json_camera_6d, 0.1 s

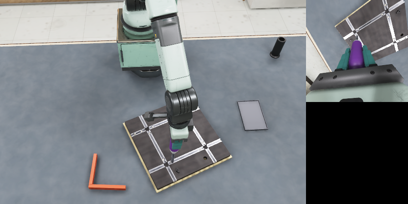R 74 126 995, -1 58 81, -9 -81 58, 34. Camera 1071, 0 -58 -81
{"arm": {"position": [0.074, 0.126, 0.995], "rotation": [-0.996, 0.069, -0.056, -0.089, -0.810, 0.579], "gripper": 0.034}}

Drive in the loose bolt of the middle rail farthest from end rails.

{"arm": {"position": [0.076, 0.126, 0.995], "rotation": [-0.996, 0.071, -0.055, -0.090, -0.809, 0.581], "gripper": 0.025}}
